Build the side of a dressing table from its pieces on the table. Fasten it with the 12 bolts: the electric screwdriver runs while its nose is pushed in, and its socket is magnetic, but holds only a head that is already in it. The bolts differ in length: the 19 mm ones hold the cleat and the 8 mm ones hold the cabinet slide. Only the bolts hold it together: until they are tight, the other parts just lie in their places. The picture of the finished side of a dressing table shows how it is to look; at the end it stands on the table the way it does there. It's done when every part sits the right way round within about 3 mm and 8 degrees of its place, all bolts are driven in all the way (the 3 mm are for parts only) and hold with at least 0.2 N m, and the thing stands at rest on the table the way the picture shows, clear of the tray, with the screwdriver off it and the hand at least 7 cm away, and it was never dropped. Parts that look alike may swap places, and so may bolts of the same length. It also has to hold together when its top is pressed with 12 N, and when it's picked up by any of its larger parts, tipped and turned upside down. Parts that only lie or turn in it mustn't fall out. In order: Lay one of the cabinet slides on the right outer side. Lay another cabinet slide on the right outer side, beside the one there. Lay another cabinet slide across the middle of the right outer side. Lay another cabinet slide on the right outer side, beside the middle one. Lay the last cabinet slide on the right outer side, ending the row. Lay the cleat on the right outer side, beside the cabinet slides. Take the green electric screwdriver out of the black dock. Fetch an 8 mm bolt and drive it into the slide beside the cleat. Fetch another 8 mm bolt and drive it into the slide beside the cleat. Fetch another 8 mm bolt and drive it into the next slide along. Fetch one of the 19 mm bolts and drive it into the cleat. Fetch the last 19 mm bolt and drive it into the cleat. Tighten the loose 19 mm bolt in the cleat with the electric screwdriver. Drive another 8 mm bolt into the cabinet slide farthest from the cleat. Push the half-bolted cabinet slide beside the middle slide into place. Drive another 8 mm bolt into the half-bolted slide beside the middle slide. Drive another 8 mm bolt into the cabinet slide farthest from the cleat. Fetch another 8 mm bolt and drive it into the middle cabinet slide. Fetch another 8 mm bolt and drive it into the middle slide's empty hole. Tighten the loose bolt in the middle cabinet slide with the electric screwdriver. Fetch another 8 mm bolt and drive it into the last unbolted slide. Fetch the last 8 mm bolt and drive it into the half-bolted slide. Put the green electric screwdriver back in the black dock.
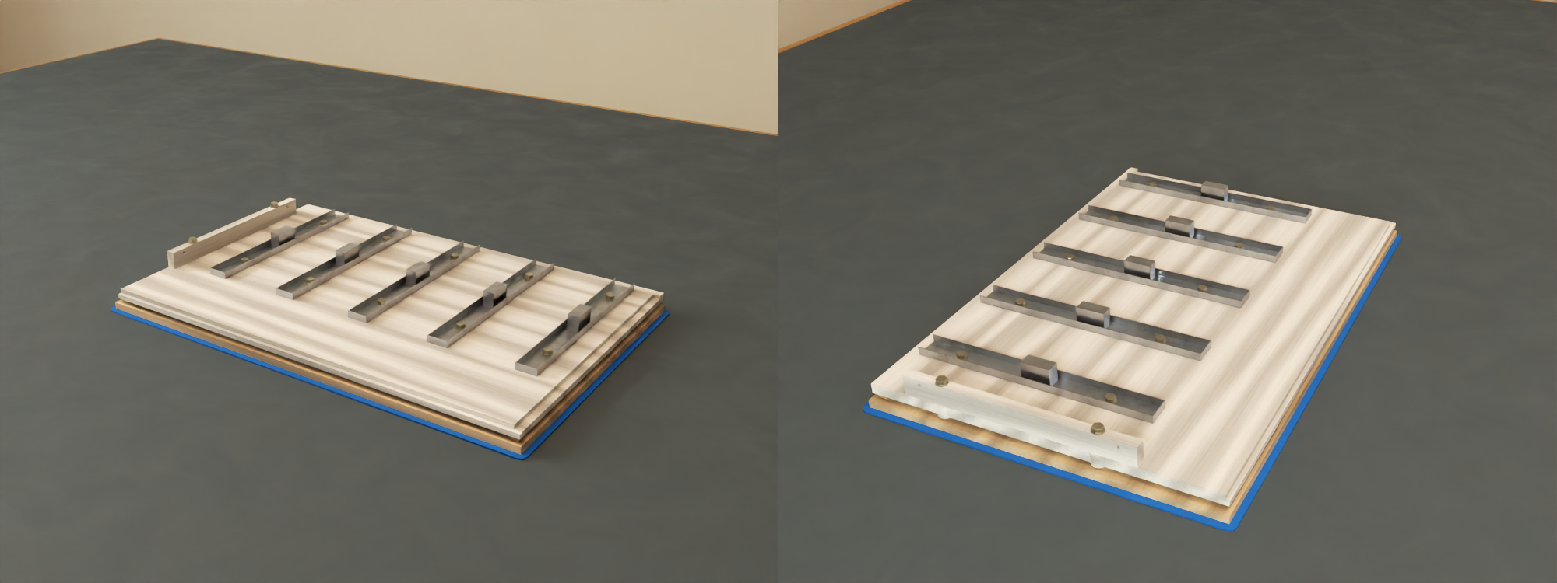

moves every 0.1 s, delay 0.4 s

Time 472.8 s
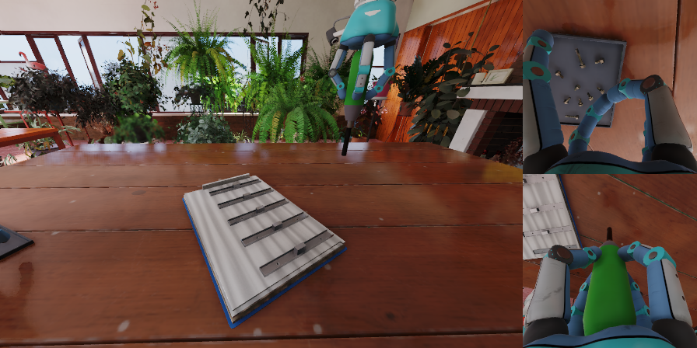C525 R547502336500600500594500465028t500479622i520500622m500520623r479500622e612452305 L381554288500600500552500415000t500506611i575500622m500495611r424500622e370476221 E476525

R453486477i461505469m501457460r538505472 L525492501502472484500
R453485478501500501500i461505469m501457460r538505472 L526492502500472483500
R453485478i461505469m501457460r538505472 L526491502499473481500
R453486478i461505469m501457459r538505471e454488502 L526492502498474481500
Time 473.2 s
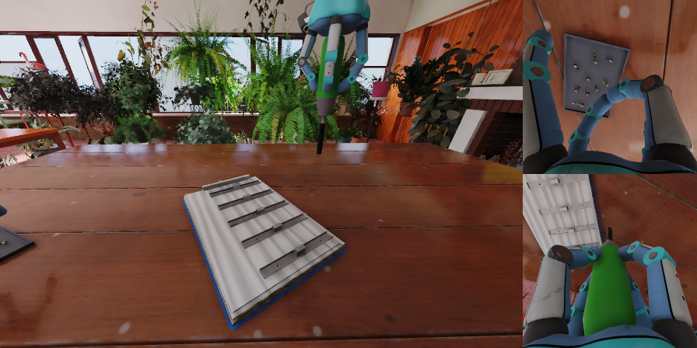C525 R529498328500600500594500465027t500479622i520500622m500520623r479500622e599450312 L386545289509599504565497424000t500506611i575500622m500495611r424500622e369472218 E476525

R453486477i461505469m501457459r538505471 L526492502496474480500
R453485477i461505469m501457460r538505472 L526492501495475480500
R453485477i461505469m501457460r538505472 L526492502493476479500e498504495
R455486478i461505469m501457460r538505472e454491490 L526492502492477478500
